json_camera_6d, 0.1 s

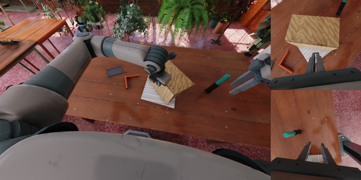R 512 -9 469, 0 53 85, -50 74 -46, 44. L 145 -40 565, 27 28 92, 68 62 -39, 6. Base. Camera 653, 0 -53 -85
{"right": {"position": [0.512, -0.009, 0.469], "rotation": [0.867, 0.421, -0.266, -0.498, 0.736, -0.458], "gripper": 0.044}, "left": {"position": [0.145, -0.040, 0.565], "rotation": [0.679, -0.734, 0.019, 0.681, 0.620, -0.390], "gripper": 0.006}, "base": [0.000, 0.000, 0.000]}

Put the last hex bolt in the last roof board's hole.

{"right": {"position": [0.512, -0.009, 0.469], "rotation": [0.867, 0.421, -0.266, -0.498, 0.737, -0.458], "gripper": 0.044}, "left": {"position": [0.196, -0.016, 0.538], "rotation": [0.749, -0.644, -0.154, 0.525, 0.719, -0.455], "gripper": 0.000}, "base": [0.000, 0.000, 0.000]}
